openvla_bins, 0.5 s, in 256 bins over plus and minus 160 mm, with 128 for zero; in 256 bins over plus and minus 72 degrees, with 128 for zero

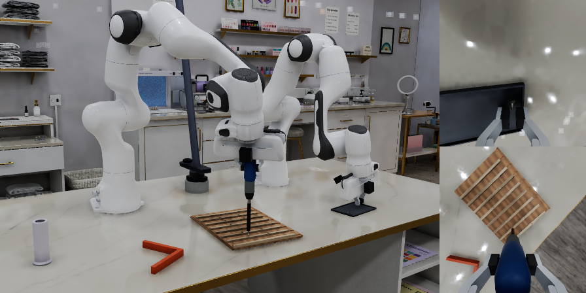R 87 58 1291, 8 87 49, 96 6 -27, 34. L 527 204 1690, 12 95 28, 77 -26 58, 8. Camera 509, 1 -98 -17

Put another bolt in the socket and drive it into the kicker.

128 128 128 128 128 128 1 128 130 128 128 128 128 34
